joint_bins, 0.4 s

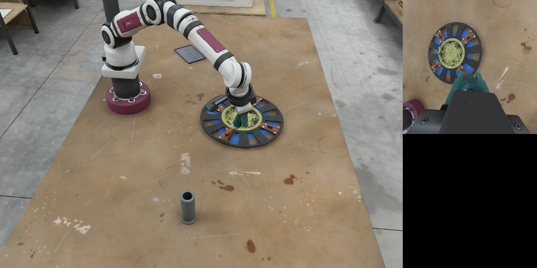R joints 40 52 60 -4 95 -96, 438 -236 912, 13 41 -90, 37 -86 -34, 28. Camera 385 -996 1563, -7 72 -69, 100 10 0

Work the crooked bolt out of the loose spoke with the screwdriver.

129 127 131 130 126 125 0
